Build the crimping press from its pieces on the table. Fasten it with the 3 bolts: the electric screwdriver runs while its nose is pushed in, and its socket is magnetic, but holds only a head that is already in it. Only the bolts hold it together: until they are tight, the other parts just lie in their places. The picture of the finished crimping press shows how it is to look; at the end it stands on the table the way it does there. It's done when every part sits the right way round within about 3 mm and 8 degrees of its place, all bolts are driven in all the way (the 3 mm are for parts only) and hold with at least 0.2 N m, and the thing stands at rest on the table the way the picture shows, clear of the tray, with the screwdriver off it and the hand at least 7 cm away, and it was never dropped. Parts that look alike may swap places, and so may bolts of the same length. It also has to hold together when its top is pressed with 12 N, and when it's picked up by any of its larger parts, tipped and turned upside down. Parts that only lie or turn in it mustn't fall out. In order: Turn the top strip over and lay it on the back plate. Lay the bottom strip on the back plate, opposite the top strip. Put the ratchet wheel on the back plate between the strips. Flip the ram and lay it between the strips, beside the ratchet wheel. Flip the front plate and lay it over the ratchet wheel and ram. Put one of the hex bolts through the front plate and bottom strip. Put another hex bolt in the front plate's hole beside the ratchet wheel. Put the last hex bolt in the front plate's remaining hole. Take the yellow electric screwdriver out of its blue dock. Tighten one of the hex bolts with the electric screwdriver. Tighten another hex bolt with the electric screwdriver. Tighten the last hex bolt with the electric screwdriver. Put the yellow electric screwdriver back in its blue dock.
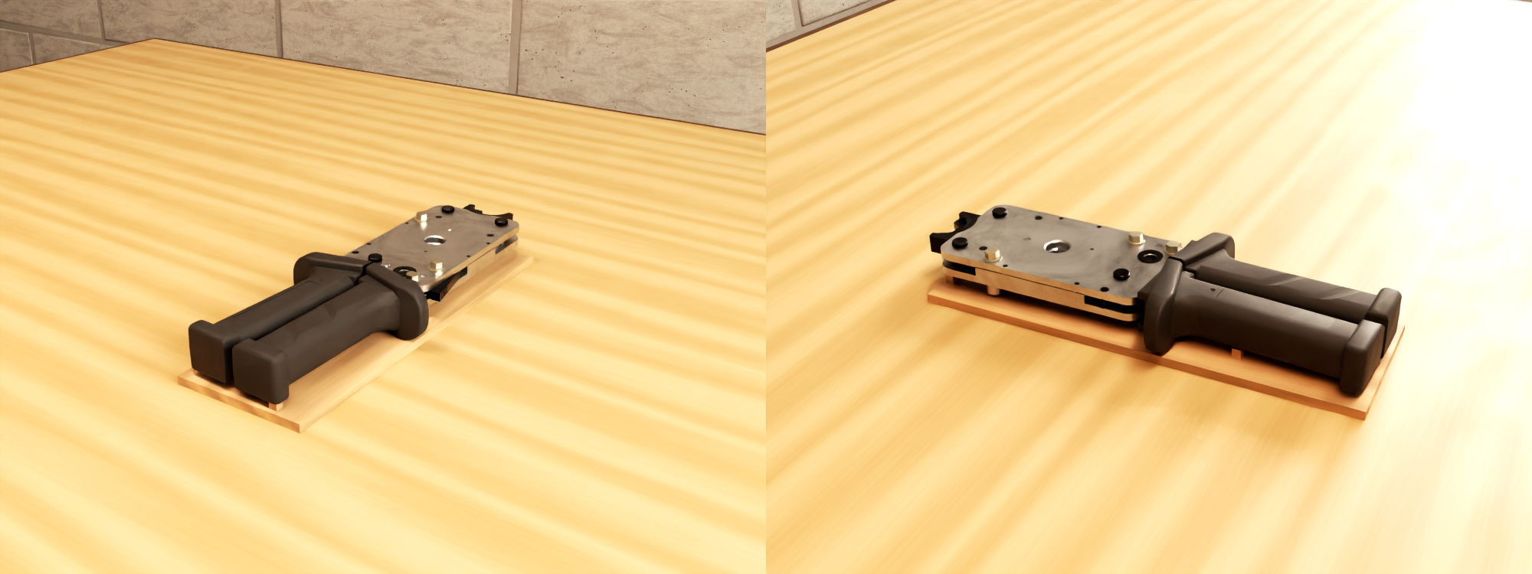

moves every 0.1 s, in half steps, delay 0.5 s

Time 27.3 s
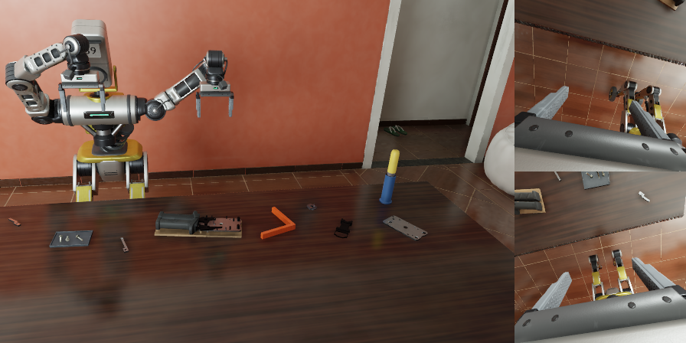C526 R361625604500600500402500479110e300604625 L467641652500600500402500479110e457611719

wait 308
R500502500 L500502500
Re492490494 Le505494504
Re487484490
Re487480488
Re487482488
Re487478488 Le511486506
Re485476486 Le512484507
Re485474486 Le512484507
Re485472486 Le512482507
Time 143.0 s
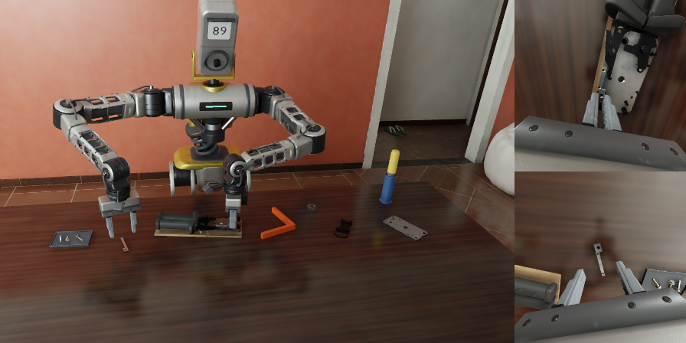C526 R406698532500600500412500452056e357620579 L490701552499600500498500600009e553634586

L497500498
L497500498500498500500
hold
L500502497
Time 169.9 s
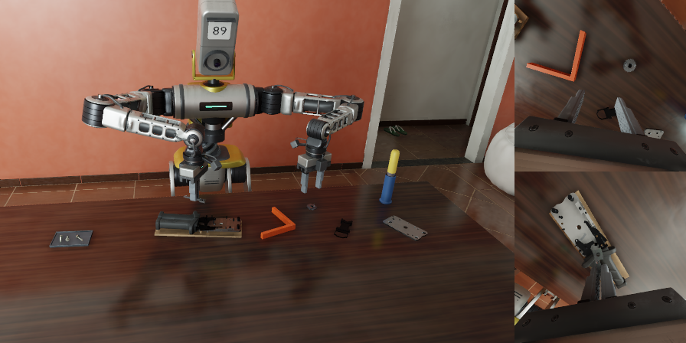C526 R461680558499600500472499404005e388610559 L557679581500600500583500556056e594623640

R508542506500490497500 L498536523500512500500
R500520500 L498518509500506500500
R500506500500498500500 L499506502
hold
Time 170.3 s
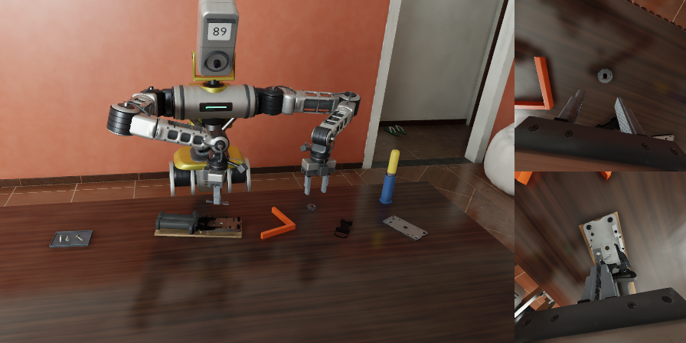C526 R478688566499600500496500400005e408613555 L563692597500600500595500531056e595625659

hold
hold
hold
hold
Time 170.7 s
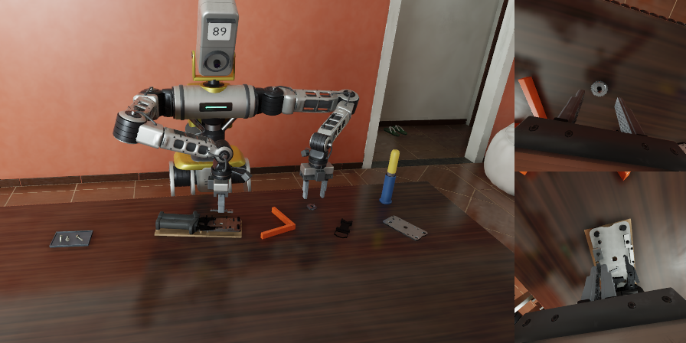C526 R480696567500600500503500400005e412619554 L563698602500600500598500522056e595625664

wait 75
R500502500
R500514503
R499526504
R499526504
R499518502
R500512500
R500510500
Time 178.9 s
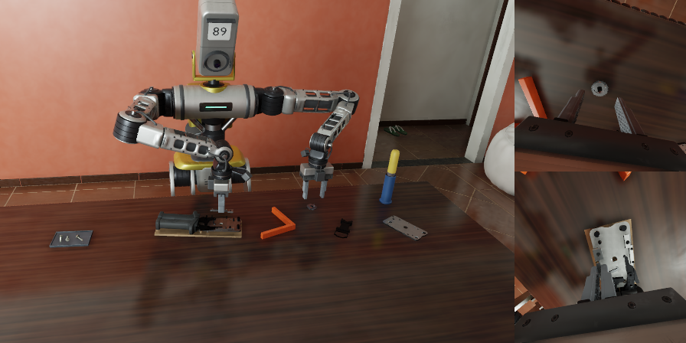C526 R480696567500600500503500400005e412619554 L562698602500600500597500522056e595625664

hold
R499508502
hold
hold
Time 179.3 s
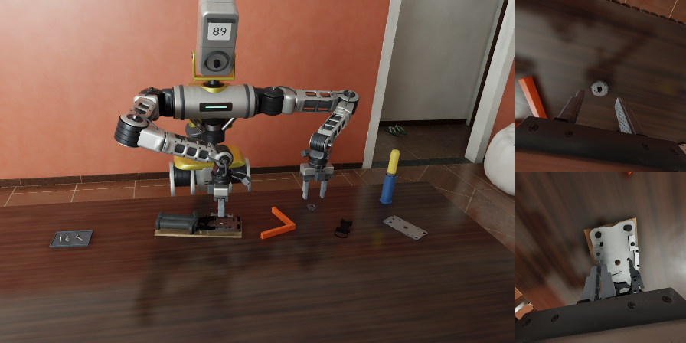C526 R480700568500600500503500400005e413622554 L562698602500600500597500522056e595625664

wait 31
R499506502
R499504504
hold
R497504500
R498504499500500500500
R502502501499502502500
hold
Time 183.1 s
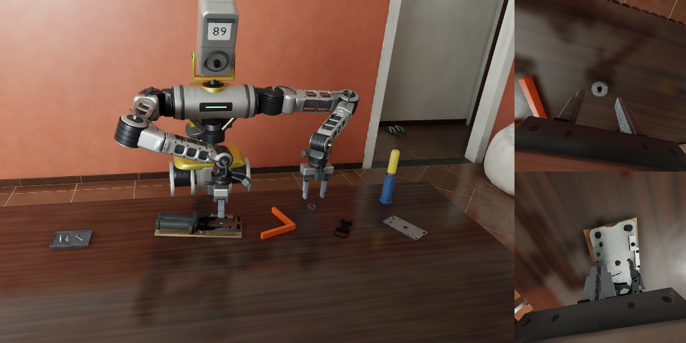C526 R480701568500600500503500400005e413622554 L562698602500600500597500522056e595625664

R497500500500498500500
R496498499
R500498500
hold
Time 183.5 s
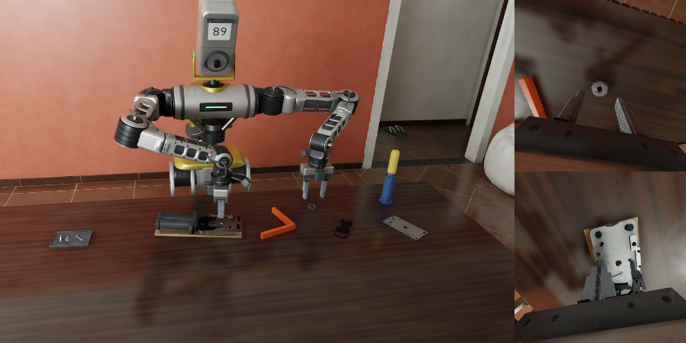C526 R480701568500600500503500400005e413622554 L562698602500600500597500522056e595625664

R499498502500502500500
R496500502e500492500
R497500500500500500500 Le500502500
hold
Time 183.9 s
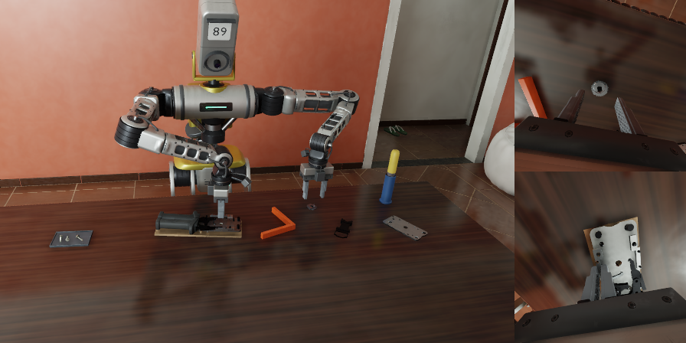C526 R480702568500600499503499400005e413622554 L562698602500600500597500522056e595625664

hold
R497500500
hold
hold
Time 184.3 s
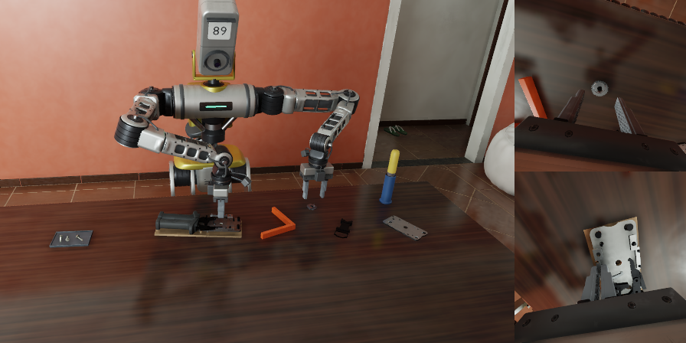C526 R480701568500600499502499400005e413622554 L562698602500600500597500522056e595624664

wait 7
R497500500502496501500
hold
R498502499499500502500
R498502499499506502500
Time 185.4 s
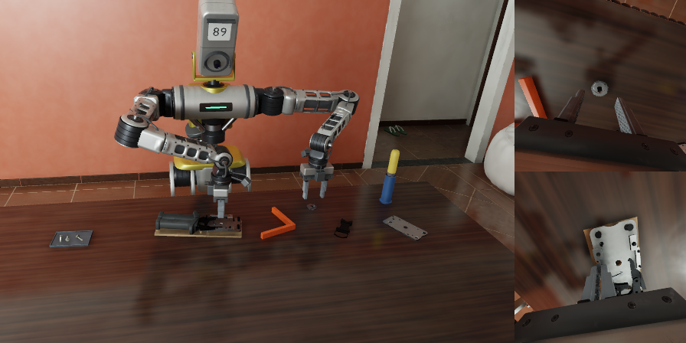C526 R480701568500600499503499400005e413622554 L562698602500600500597500522056e595625664

hold
R498502499500500500500
R498504499500496500500
R498504499500496500500
R498506499
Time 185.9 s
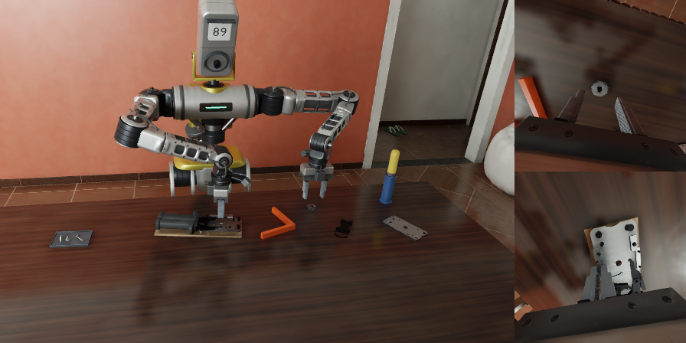C526 R480701568500600499503499400005e413622554 L562698602500600500597500522056e595625664

R497510500
R497512500500500500500
R497512500
hold
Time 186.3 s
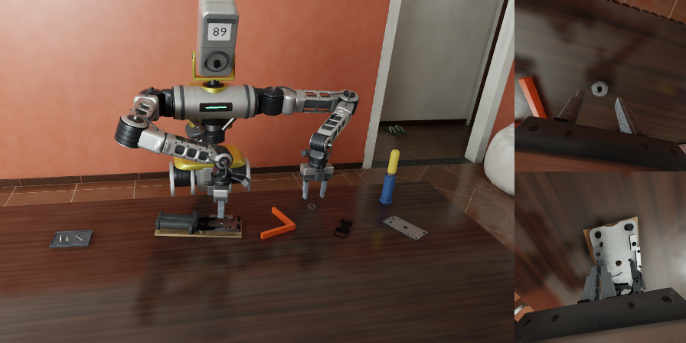C526 R480702568500600499503499400005e413622554 L562698602500600500597500522056e595625664

R497504500500500503500
hold
hold
hold
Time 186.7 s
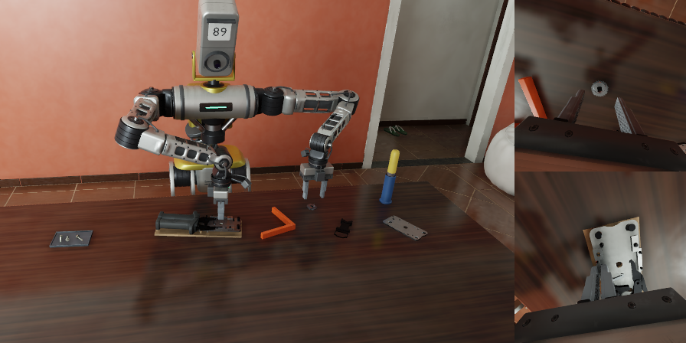C526 R480703568500600499503499400005e413623554 L562698602500600500597500522056e595625664

hold
hold
hold
R497506500500500503514
R497506500500500503508
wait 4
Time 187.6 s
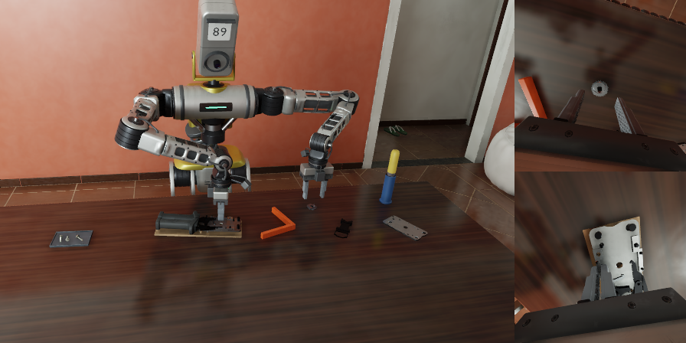C526 R480704568500600499503499400005e413623554 L562698602500600500597500522056e595625664

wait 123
R500496500 L500500500500490500500
R500484500 L500498500500474500500
R502468501 L500498500500464500500
R502458501e494470501 L500498500500462500500
R500450500 L500498500500462500500
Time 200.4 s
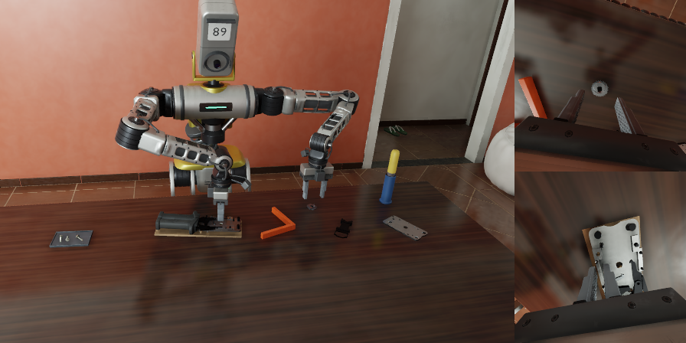C526 R479704568500600499503499400013e414623554 L562698602500600500597500522056e595625664

R498440499 L500498500500460500500
R498444499 L498498499500460500500
R500458500 L498498499500462500500
R501476498500500500500 L500498500500462500500
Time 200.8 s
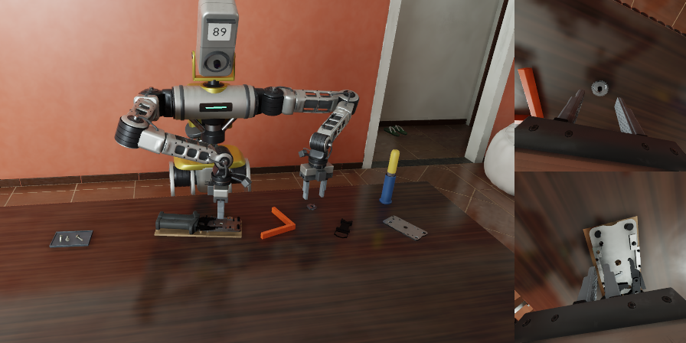C526 R479700568499600500503500400013e413622554 L562698602500600500593500537056e595625664

L499498502500462500500
L499498502500460500500
L500498500500460500500
L500498500500462500500
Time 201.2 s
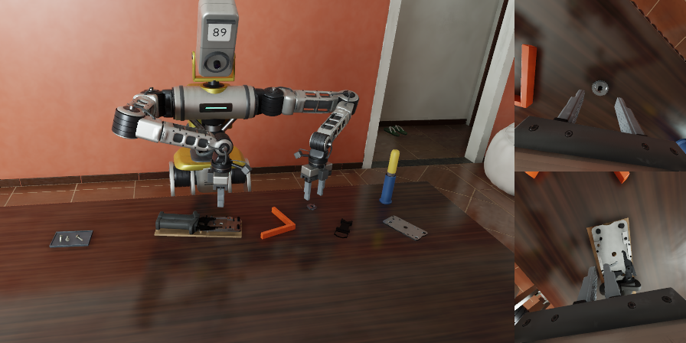C526 R479689568499600500503500400013e411615555 L562697602500600500578500563056e595625664

L500498500500462500500
L500498500500462500500
L500498500500462500500
L500498500500462500500
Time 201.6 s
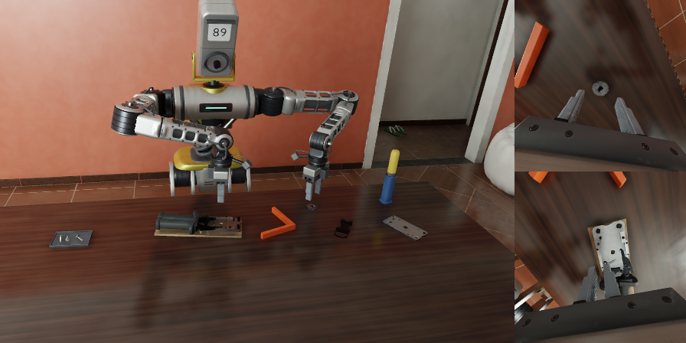C526 R479686568499600499503499400013e411613555 L562697602500600500557500582056e594625664

L499498502500460500500
L499500502500460500500
L500500500500462500500
L500498500500462500500
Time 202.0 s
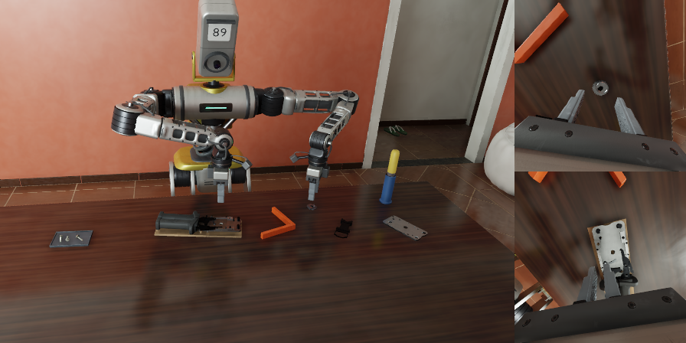C526 R479686568499600499503500400013e411613555 L562697602500600500531500595056e594625664

L497498500500462500500
L499498502500462500500
L499498502500462500500
L499498502500460500500
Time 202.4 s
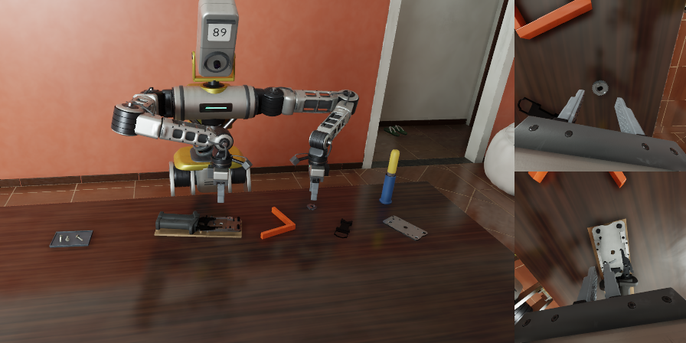C526 R479686568499600500503500400013e411613555 L562696602500600500502500600056e594625664

L500500500500460500500
L500504500500466500500
L500510500500476500500
L500510500500486500500
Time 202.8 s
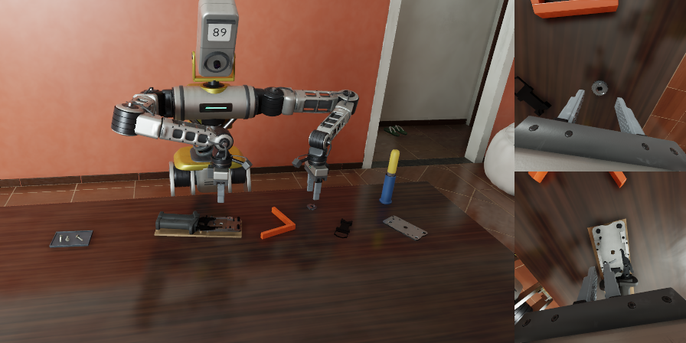C526 R479686568499600500503500400013e411613555 L562696602500600500474500596056e594625664

L500506500
hold
hold
hold
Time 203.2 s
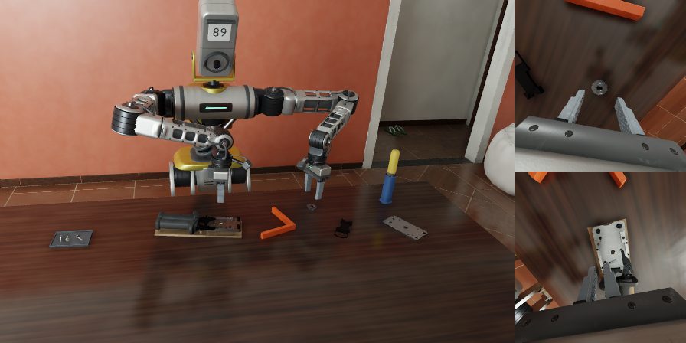C526 R479686568499600500503500400013e411613555 L562696602500600500448500585056e594625665

hold
hold
hold
hold
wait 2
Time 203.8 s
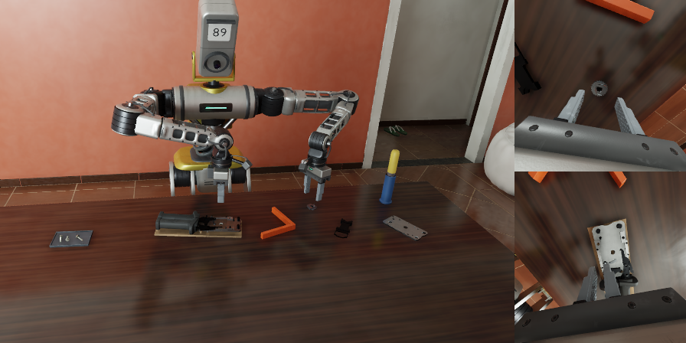C526 R479686568499600500503500400013e411613555 L562697602500600500443500582056e594625664

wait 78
L500500500500500500485
L501512498
L501528498
L500540500
L499542502
L499534502
L502526501
L502514501
hold
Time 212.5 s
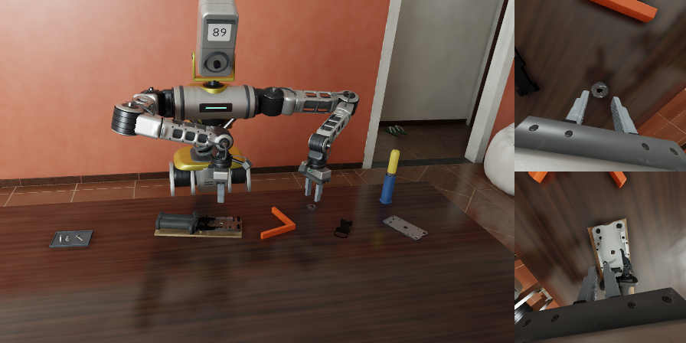C526 R479686568499600499503500400013e411613555 L562700602500600500443500582041e595626663

L500500500
hold
hold
hold
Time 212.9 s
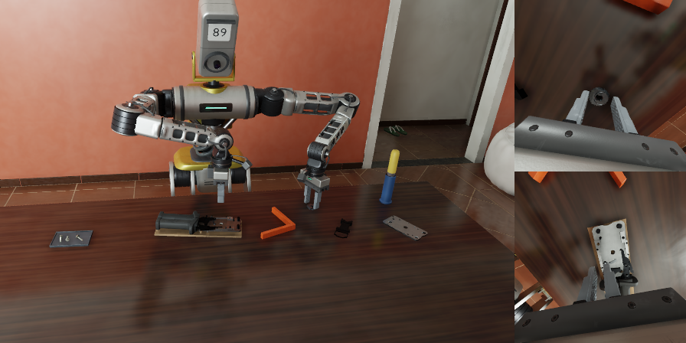C526 R479686568499600499503500400013e411613555 L562708602500600500443500582041e595627661

hold
hold
hold
hold
L498502499
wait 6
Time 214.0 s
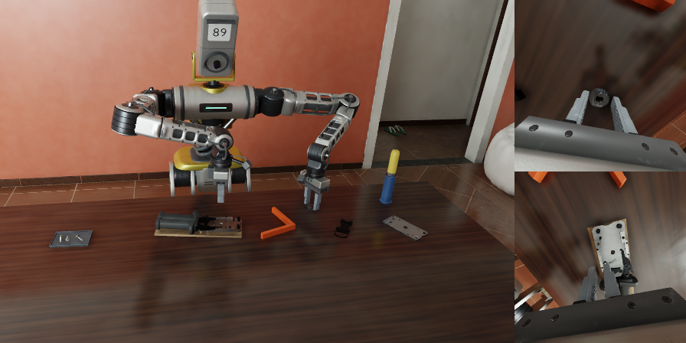C526 R479686568499600500503500400013e411613555 L562708602500600500443500582041e595628661

hold
hold
L500500500502500501460
hold
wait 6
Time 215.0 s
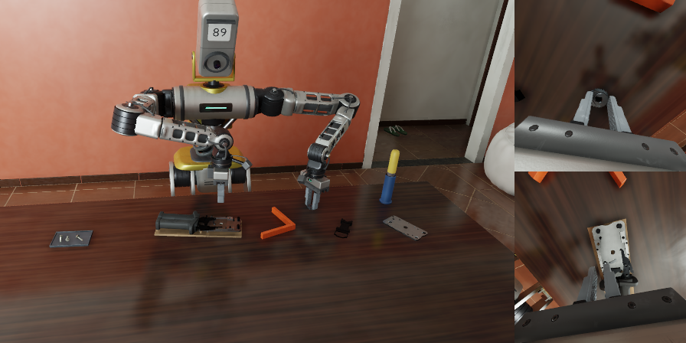C526 R479686568499600500503500400013e411613555 L562708602500600501443499582028e595628661

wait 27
R499500502
R486496502 L500488500
R466492502 L498470499
R442488501 L491446496500492500500
R420484500 L480428490500482500500
R409482501 L463420480500478500500
R406482505e402488531 L446424472500476500500
R406482505 L431436465500474500500e503508422
R407480507 L422448461500474500500
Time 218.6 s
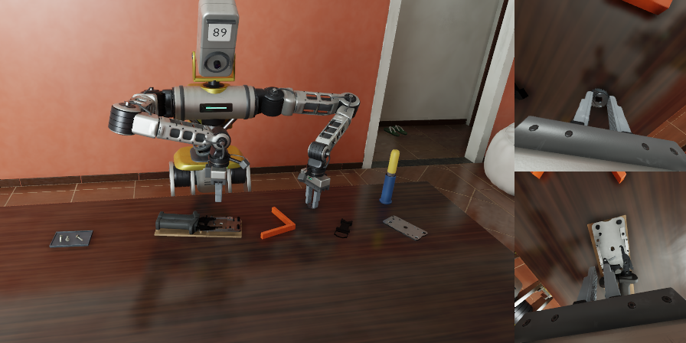C526 R476685568499600500503500400013e407613555 L562705602500600501443499582027e595627662

R408478506 L415460456500474500500
R410478503 L414470455502474501500
R426482502 L412472454502474501500
R446488502 L409474451500474500500
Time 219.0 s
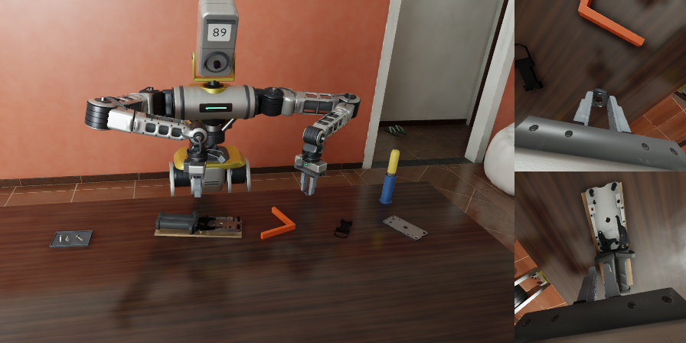C526 R458681568500600499503499400013e388611560 L554690598500600500431500572027e595627657

R469496502 L407480450497474500500
L410486450499472502500
R498500499 L410492450500472500500e433494407
L409498451500474500500
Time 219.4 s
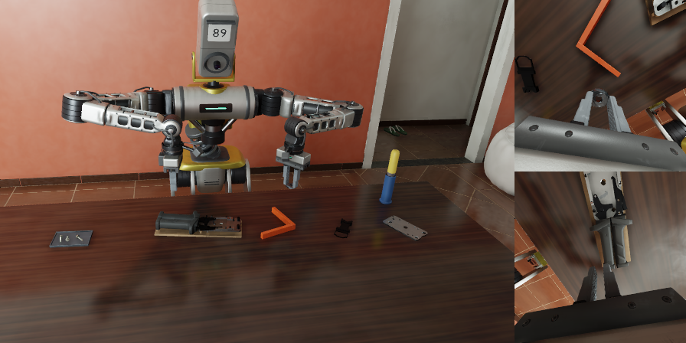C526 R438677569500600499503499400013e367611571 L537680589500600501418500558027e593628634

L408506453499474502500
L408516456499474502500
L410524453499474502500
L413536452499474502500
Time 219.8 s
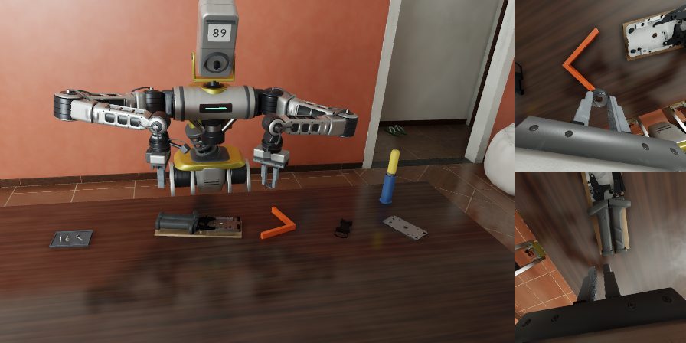C526 R430675570500600500503500400013e359613578 L517676579500600500409500541027e582629610

L427554457500474500500e429522464
L441570468500476500500
L466566482497482500500
L488552493497488500500
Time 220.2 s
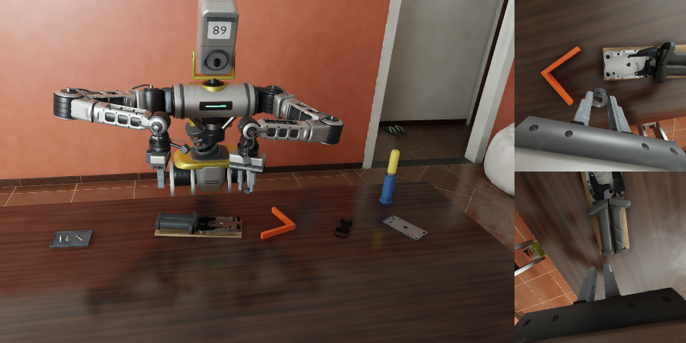C526 R430675570499600500503500400013e360611577 L498677569500600501402500522027e565629593

L500530497
L503512500
hold
hold
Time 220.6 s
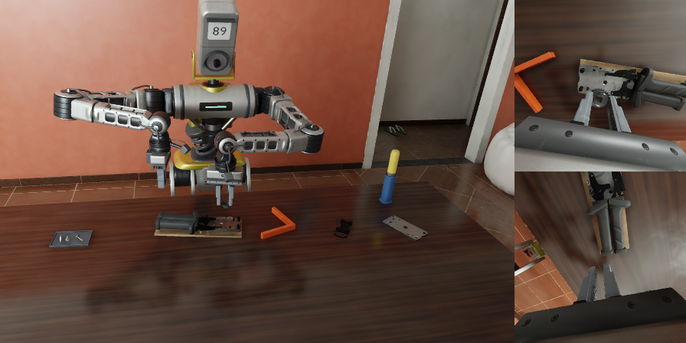C526 R430675570499600500503500400013e360612577 L481687560500600502400500503027e549634584

L500500500
hold
hold
hold
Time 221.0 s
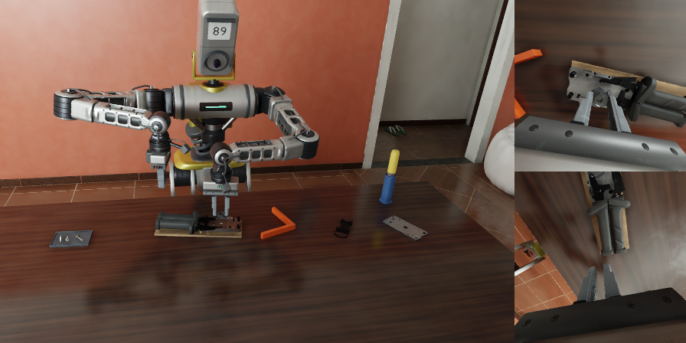C526 R430675570499600500503500400013e359612577 L480694559500600500400500498027e547638584

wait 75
L500502500
L500512503500504500500
L502526504500510500500
L502530504500510500500
L502526501500508500500
L500522500
L500518500
L500510500
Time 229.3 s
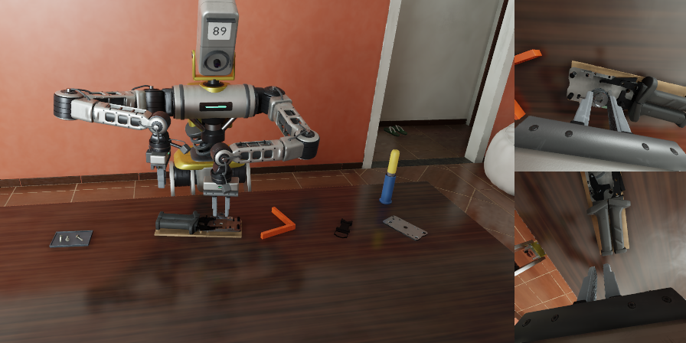C526 R430675570499600500503500400013e359612577 L480695559500600500400500499027e547639585

L498504499
L497502498
L496500499
L497500500500502500500
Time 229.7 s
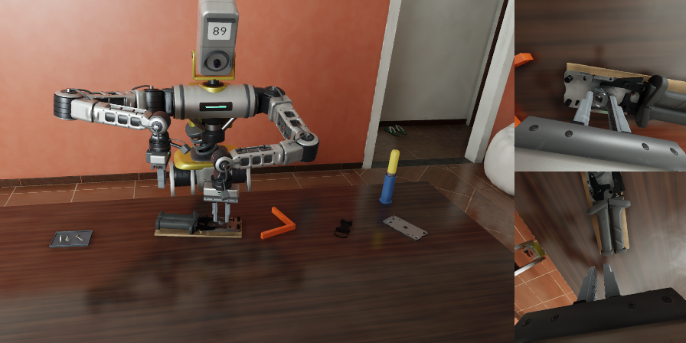C526 R430675570499600500503500400013e359612577 L480701560500600500400500505027e547641585

L498500499500506500500
hold
L498500499
L498500499500498500500
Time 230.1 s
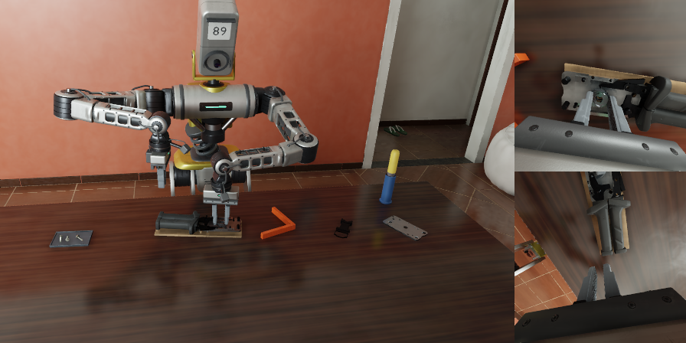C526 R430675570499600500503500400013e359612577 L480703560500600500400500505027e547642585

L500500497500496500500
L500500497499496502500
hold
hold
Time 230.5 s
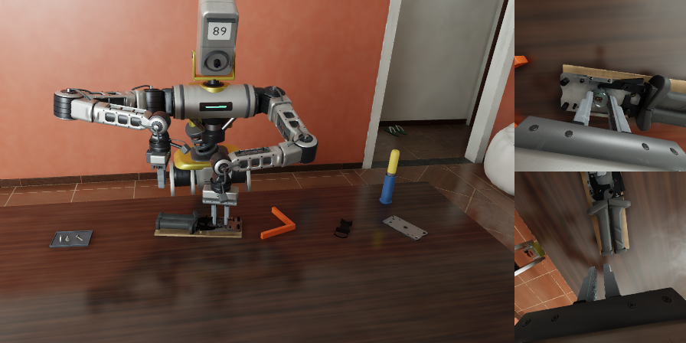C526 R430675570499600500503500400013e359612577 L480703560500600501400500507027e546642585

hold
hold
hold
hold
